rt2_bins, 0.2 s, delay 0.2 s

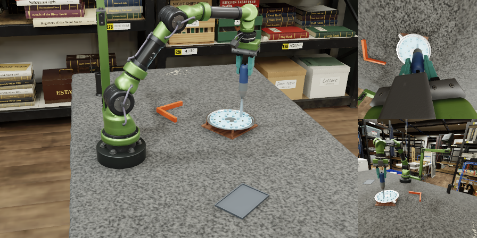R 489 155 991, 4 6 -100, 79 -62 0, 34. Camera -90 -1337 1534, 19 88 -43, 98 -21 1

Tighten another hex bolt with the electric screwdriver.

0 127 128 128 128 128 128 255
